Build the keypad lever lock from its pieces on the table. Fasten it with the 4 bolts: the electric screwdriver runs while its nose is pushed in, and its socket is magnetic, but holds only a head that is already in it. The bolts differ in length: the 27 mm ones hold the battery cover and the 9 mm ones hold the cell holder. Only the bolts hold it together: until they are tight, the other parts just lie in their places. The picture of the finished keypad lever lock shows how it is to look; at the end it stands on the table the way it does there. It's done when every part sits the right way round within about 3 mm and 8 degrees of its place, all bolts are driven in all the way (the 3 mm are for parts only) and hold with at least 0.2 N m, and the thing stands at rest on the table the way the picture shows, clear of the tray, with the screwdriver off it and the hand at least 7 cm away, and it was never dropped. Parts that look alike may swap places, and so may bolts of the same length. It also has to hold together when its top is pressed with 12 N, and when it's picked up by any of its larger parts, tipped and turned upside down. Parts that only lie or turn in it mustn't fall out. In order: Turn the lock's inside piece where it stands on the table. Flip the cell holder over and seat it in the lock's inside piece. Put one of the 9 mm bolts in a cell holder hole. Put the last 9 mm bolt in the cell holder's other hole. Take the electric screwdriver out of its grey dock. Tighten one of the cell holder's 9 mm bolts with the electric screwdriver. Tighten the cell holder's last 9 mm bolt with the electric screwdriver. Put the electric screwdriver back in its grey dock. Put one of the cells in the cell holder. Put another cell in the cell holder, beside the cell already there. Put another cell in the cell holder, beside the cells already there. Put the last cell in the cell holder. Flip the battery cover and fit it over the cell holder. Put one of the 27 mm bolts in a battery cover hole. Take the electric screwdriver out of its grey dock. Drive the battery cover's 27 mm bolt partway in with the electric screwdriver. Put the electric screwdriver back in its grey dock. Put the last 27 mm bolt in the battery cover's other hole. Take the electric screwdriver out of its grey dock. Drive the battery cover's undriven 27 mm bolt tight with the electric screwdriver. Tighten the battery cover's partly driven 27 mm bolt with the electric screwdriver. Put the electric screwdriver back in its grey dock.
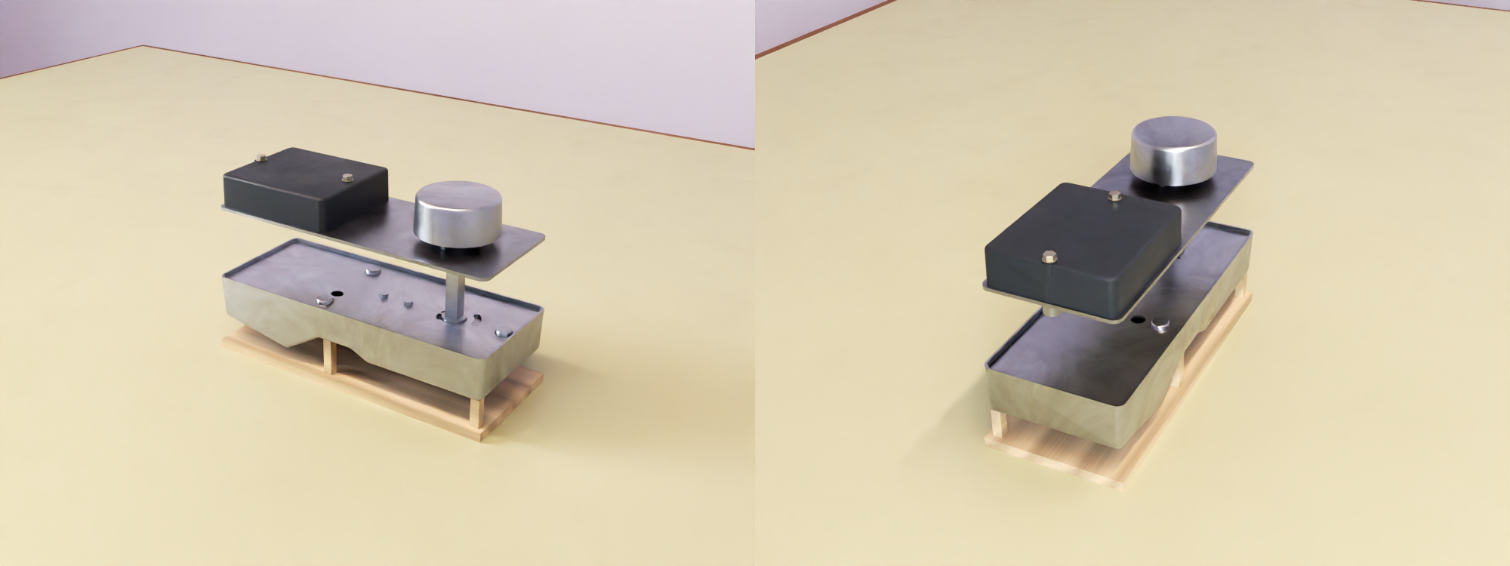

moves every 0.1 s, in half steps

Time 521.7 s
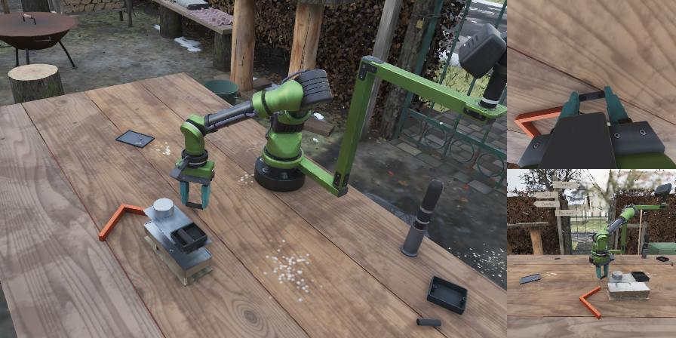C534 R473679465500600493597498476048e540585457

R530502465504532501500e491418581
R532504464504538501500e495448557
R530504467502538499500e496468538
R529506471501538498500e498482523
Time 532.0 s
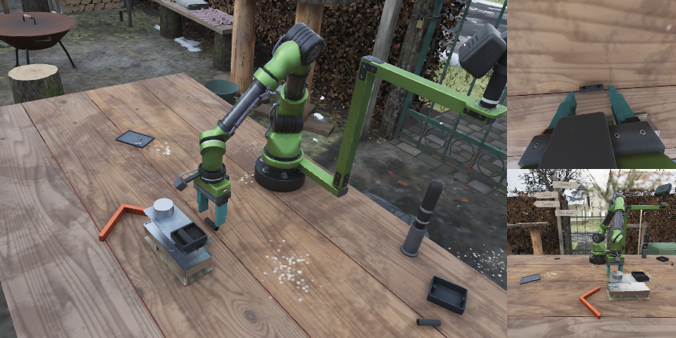C534 R485680454501600500570499428062e533566479

R500492500500464500500
R500494500500462500500
R500496500500462500500
R500496500500462500500
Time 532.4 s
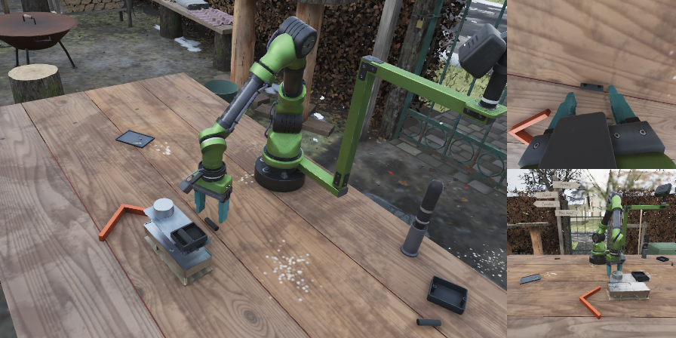C534 R485678454501600500588499453062e530564483

R500496500500462500500
R500496500499462498500
R500496500499464498500
R499498498500464500500
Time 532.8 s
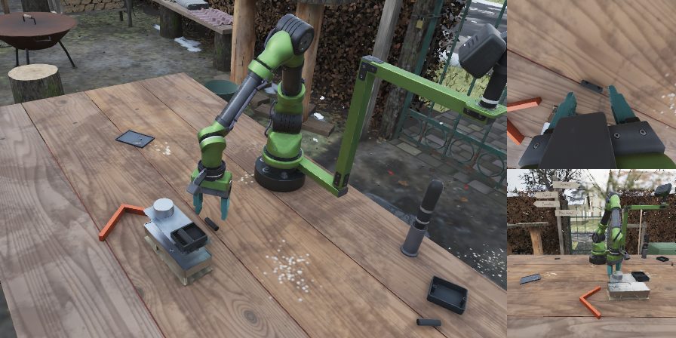C534 R485677454501600500598499480062e529563485

R500498500500462500500
R500498500500462500500
R500498500500464500500
R500498500500464500500
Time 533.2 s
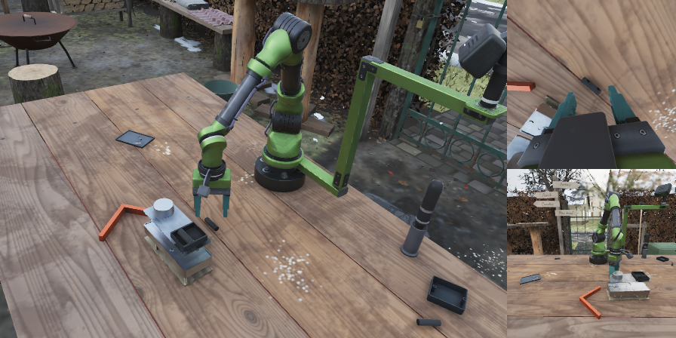C534 R485677454501600500600499509062e527563486

R500498500500462500500
R500498500500462500500
R500498500500462500500
R500500500500464500500
